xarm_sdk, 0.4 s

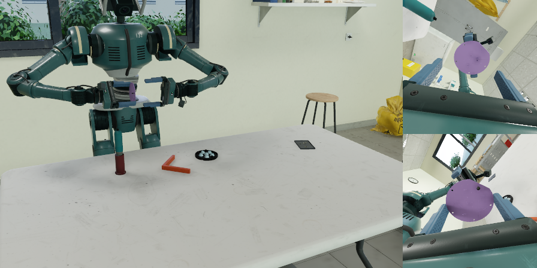R 391 -65 1102, 0 100 -4, 78 -3 -63, 93. L 390 8 1097, 0 -100 0, 30 0 96, 108. Base. Camera 1933 -463 1491, -85 40 -34, 42 91 1
right.set_servo_cartesian([391.2, -64.6, 1101.7, -93.6, -51.1, 2.8])
right.set_gripper_position(717)
left.set_servo_cartesian([389.6, 8.0, 1097.1, 89.9, 17.2, -0.1])
left.set_gripper_position(832)
base.move(0.0, 0.0, 0.0)

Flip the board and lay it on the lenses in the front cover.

right.set_servo_cartesian([390.0, -58.4, 1098.3, -90.2, -51.8, 0.2])
right.set_gripper_position(677)
left.set_servo_cartesian([390.1, 4.0, 1100.0, 89.7, 20.3, -0.1])
